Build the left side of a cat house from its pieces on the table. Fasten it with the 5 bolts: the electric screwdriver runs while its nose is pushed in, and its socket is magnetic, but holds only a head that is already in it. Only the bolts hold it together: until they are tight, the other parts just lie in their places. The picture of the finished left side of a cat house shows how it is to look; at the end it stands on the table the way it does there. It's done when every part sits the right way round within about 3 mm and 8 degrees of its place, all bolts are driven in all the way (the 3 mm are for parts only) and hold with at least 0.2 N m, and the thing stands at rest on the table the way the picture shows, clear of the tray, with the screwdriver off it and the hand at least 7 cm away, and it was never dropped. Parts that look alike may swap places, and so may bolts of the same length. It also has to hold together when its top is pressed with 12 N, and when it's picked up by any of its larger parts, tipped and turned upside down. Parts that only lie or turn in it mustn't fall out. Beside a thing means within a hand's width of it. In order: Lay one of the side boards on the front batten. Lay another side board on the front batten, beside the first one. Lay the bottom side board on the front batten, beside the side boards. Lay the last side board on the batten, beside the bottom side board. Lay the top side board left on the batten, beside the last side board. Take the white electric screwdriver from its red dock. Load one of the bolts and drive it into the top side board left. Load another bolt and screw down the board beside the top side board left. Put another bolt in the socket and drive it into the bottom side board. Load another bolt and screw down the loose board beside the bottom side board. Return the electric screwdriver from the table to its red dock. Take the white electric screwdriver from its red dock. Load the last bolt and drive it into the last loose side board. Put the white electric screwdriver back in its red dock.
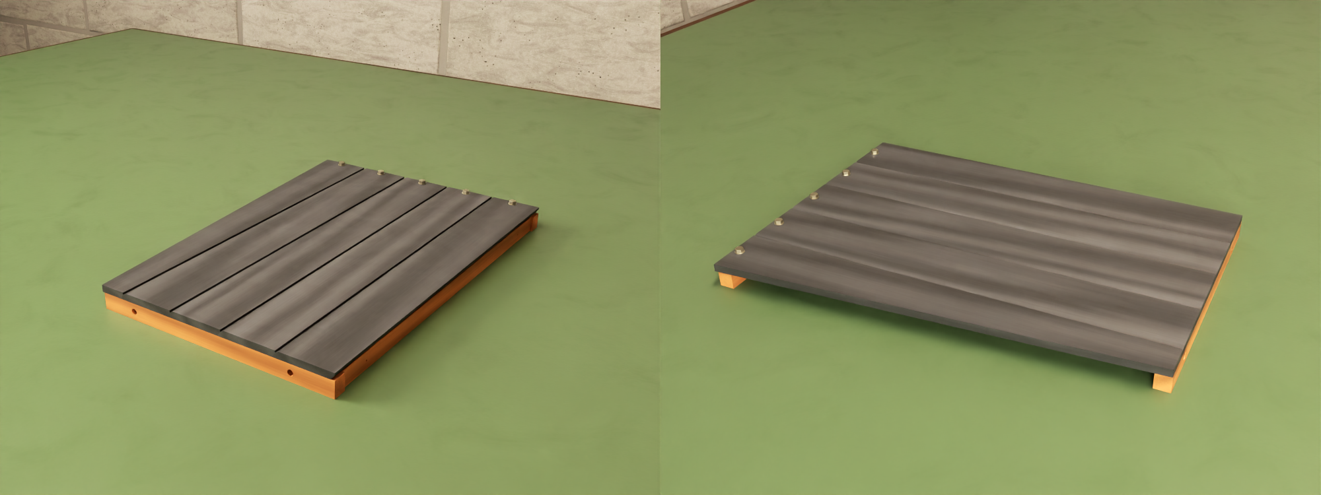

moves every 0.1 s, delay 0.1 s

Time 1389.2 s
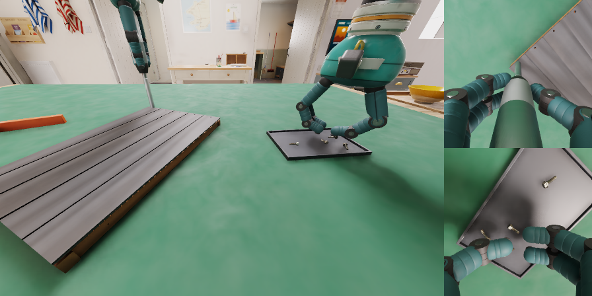C532 R550532314497600503427496569010t500486629i512513631m488513631e616448285 L454504352500600501535501406019t500520645i512485647m488484646e401448298

Le501547505
hold
L498506501
hold
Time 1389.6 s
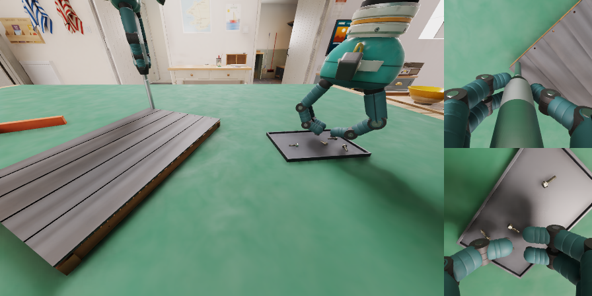C532 R550533314498600502427497569010t500486629i512513631m488513631e615448285 L454505352500600501535501406019t500520645i512485647m488484645e402460299

hold
hold
hold
L499505500
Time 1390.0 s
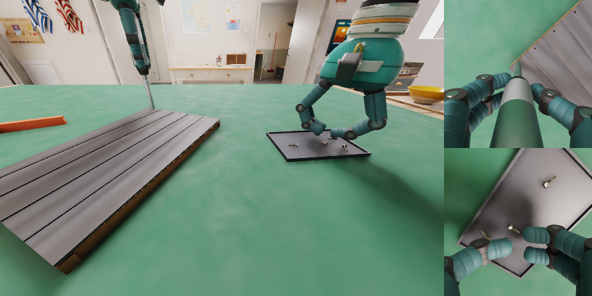C532 R550533313497600502427496569010t500486629i512513631m488513631e615448285 L453505352500600501536501407019t500520645i512484647m488485645e402460299

Li500522490m500524488
hold
hold
hold
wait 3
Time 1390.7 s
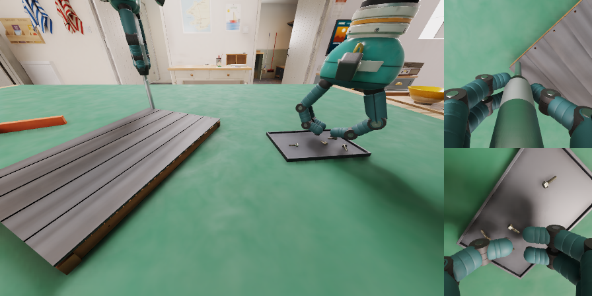C532 R550533313497600503427496569010t500486629i512513631m488513631e615448285 L453505352501600501535501406019t500520645i512484647m488484645e402460299

hold
hold
hold
hold
hold
hold
hold
hold
hold
hold
hold
hold
hold
hold
hold
Lt500472487
hold
hold
Lt500473487
hold
Lt500472487
hold
hold
Lt500473487m500524489
hold
Lt500472487
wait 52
Lt500472486
hold
hold
hold
hold
hold
hold
hold
hold
L500503501
L499501501
L497499501500500498500m500523490
L492500503498500493500
L485503504497500487500
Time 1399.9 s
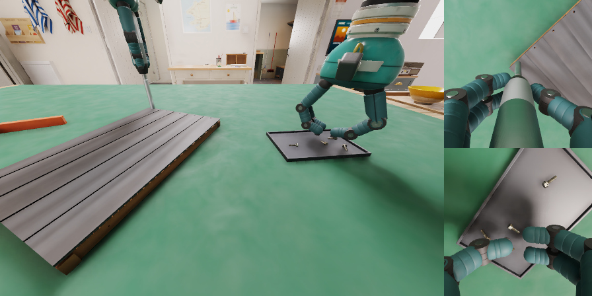C532 R550533313497600503427496569010t500486629i512513631m488513631e615448285 L452504352505600500535498406019t500520645i512484647m488484646e400460298

L479504505496500481500
L475506506495500478500
L475508507494500477500
L477508506495500479500
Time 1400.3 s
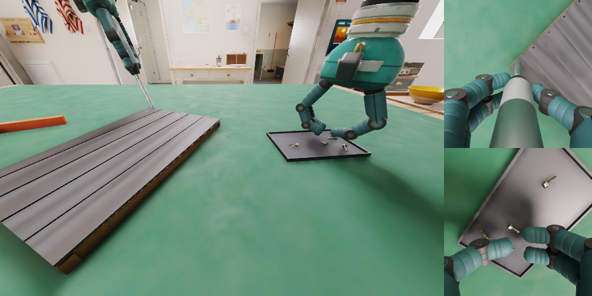C532 R550533313497600503427496569010t500486629i512513631m488513631e616448285 L444506355535593492532480407019t500520645i512484647m488484646e392465293

L483506505496500484500
L488502504498500490500
L493493502499500496500
L495483500
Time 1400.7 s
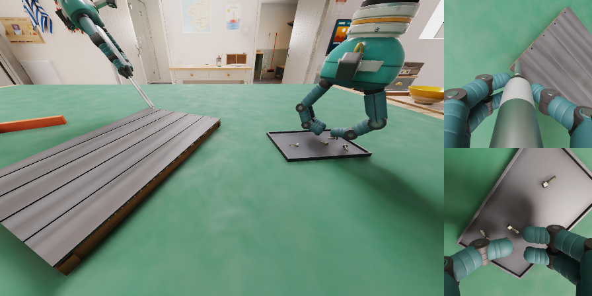C532 R550533313497600502427496569010t500486629i512513631m488513631e616448285 L438507356550586488527471408019t500520645i512484647m488484646e391468291

L501473498498500500500
L510470495495499500500
L526475489490499499500
L538481483486500498500
